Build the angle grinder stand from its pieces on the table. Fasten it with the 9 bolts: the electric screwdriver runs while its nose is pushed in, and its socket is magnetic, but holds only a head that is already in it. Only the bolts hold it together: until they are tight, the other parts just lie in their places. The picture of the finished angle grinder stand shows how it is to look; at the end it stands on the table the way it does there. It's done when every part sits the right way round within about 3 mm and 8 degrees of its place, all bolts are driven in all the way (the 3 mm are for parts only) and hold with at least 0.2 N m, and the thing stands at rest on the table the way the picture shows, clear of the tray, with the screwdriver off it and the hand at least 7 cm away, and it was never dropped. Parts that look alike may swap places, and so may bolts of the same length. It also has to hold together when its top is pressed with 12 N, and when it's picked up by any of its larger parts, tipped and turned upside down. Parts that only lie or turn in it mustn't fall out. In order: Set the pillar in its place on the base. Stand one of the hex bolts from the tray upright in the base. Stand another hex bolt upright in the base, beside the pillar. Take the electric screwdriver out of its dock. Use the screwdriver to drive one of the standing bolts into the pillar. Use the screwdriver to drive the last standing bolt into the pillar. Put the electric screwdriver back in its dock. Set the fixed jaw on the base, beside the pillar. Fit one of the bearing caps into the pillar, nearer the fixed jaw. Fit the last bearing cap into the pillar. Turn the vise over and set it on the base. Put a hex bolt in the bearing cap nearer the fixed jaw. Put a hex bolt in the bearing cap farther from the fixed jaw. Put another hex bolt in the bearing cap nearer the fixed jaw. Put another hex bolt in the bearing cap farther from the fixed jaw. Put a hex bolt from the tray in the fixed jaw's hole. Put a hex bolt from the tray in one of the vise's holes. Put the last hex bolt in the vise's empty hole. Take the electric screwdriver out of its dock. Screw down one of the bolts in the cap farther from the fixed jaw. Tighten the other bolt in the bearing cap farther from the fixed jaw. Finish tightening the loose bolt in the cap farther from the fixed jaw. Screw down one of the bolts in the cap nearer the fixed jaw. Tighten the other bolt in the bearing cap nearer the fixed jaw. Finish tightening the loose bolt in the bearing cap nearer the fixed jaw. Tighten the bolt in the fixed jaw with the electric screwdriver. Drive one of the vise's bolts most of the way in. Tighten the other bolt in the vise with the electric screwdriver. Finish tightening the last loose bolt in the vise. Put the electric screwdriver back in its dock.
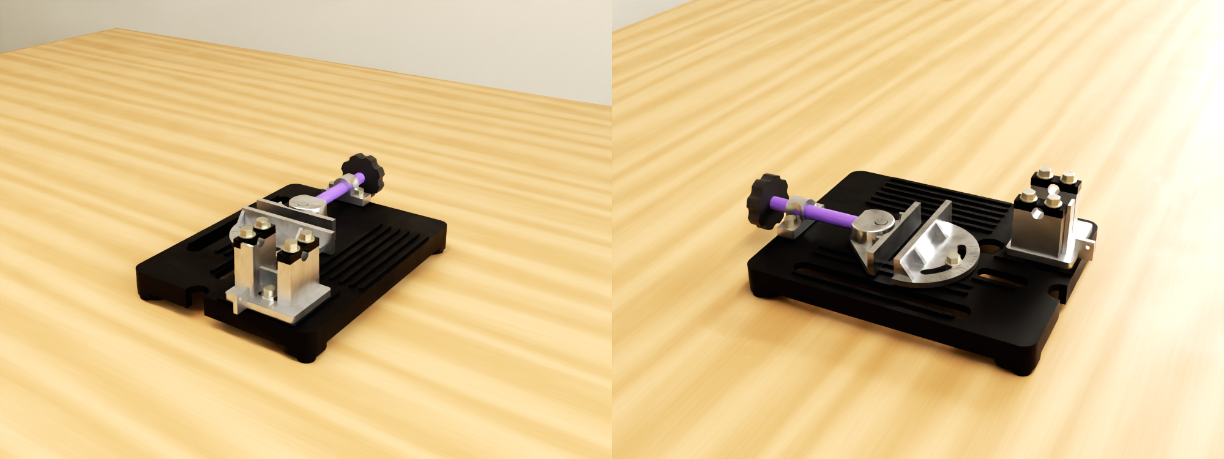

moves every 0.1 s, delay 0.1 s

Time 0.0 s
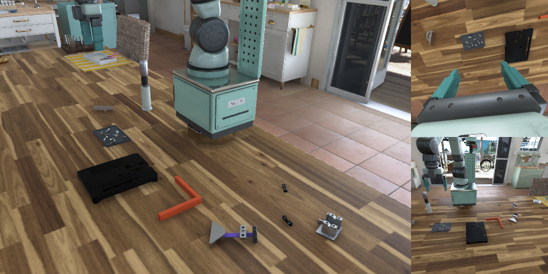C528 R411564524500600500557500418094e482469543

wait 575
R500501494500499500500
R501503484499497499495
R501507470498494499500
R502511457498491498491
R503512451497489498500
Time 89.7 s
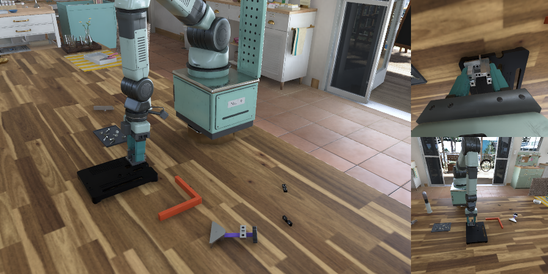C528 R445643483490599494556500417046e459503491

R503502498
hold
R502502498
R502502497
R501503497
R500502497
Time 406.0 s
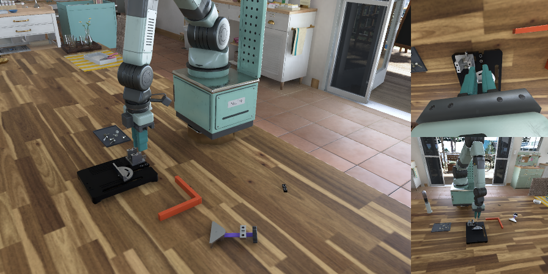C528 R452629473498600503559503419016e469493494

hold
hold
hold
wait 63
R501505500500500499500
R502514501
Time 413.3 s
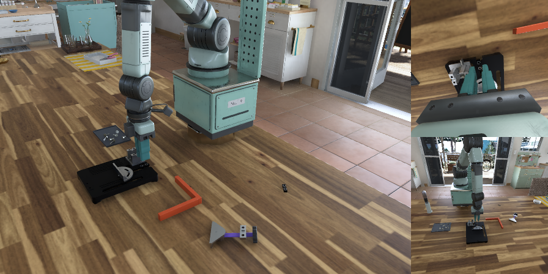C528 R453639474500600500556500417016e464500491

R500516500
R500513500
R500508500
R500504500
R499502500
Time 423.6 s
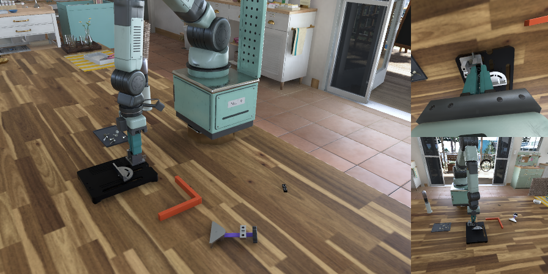C528 R447636479500600500556500417010e459499495

R500502500
hold
hold
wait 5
R500501500500500499515
R500501500500500499508
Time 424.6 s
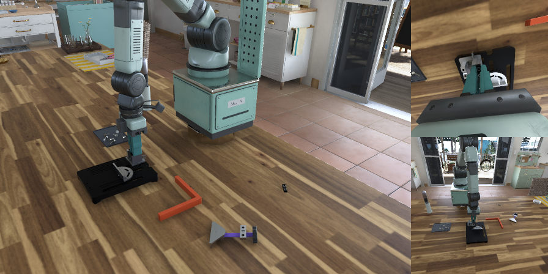C528 R447637479501600500556500417014e459499495

hold
hold
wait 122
R500496500
R500487500
R501479499
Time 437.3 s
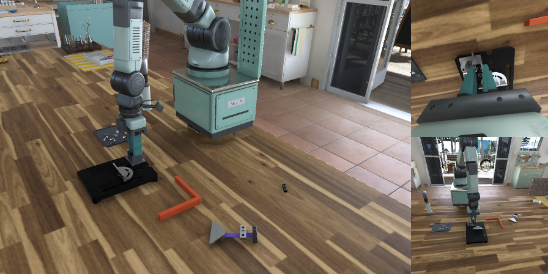C528 R447636479501600500556500417018e459499496

R502475497500499500500
R507478491500497500504
R514487483500495500500
R524497475500493500500
R534504468500490500500
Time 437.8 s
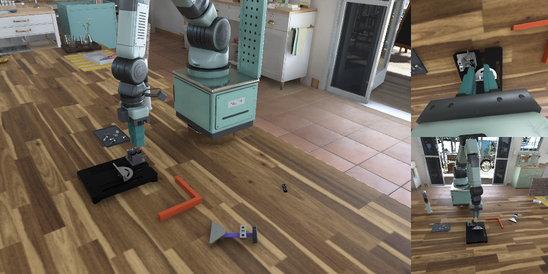C528 R451626473501600500560500420022e465491499

R541506466500488500500
R547505468500487500500
R550504472500487500500
R549505477500488500500
R549506479500488500504
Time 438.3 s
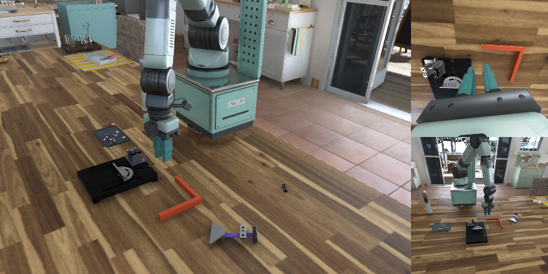C528 R473629457500600501576500435022e480494488

R551505480500488500500
R552503482499488500500
R554503487499488499500
R556504491500488499500
R556504493500488500500
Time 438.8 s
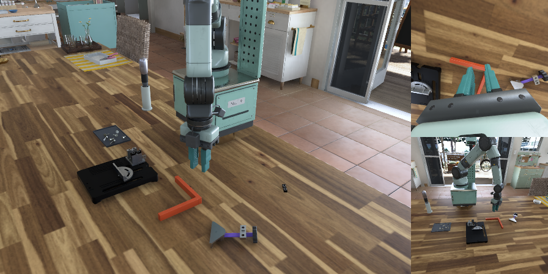C528 R504631447501600500589499455026e501498480

R554503495500488500500
R552503497500488500500
R553503499500488500503
R553504502500489500500
R555504506500489500496
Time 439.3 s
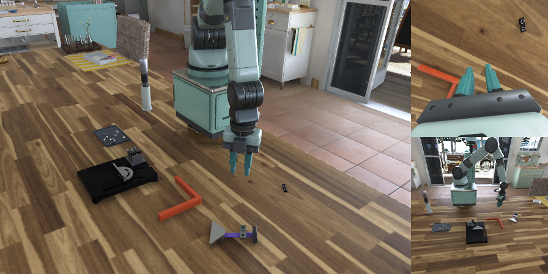C528 R529633445500600501596500473029e516500479

R553505511500489500500
R551504514500489499500
R548504514500490499500
R541503511499492500500e523506506
R531503509500493500500
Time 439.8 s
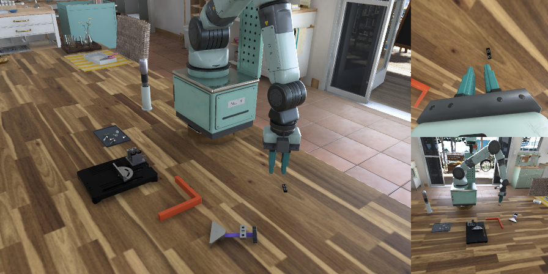C528 R556635451500600501600500492024e533503481

R518501505500496500500
hold
R502500501
hold
hold
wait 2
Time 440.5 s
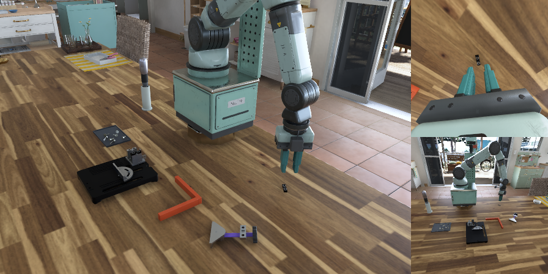C528 R562635453500600500600500496024e539505482

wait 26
R499504500
R498513500
R497522500
R498529501
R498530501
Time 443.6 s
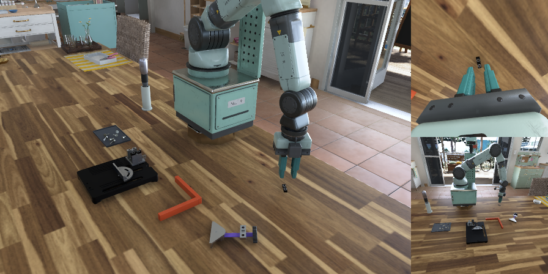C528 R561642453500600501600500496024e540508480

R498525501
R498517500
R499509500500500499500
R500504499
R500502500
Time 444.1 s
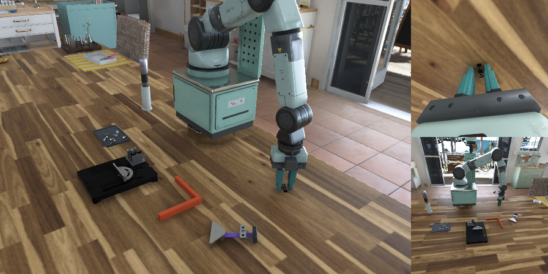C528 R560652453501600501600499496024e542517476

hold
R500502501
hold
hold
hold
hold
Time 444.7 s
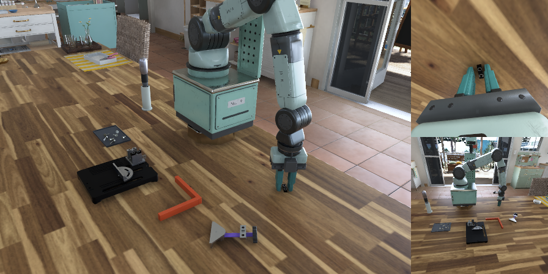C528 R561652453501600501600499496024e542517476

hold
hold
hold
hold
R501500500
R502500500
R502499500500500500476
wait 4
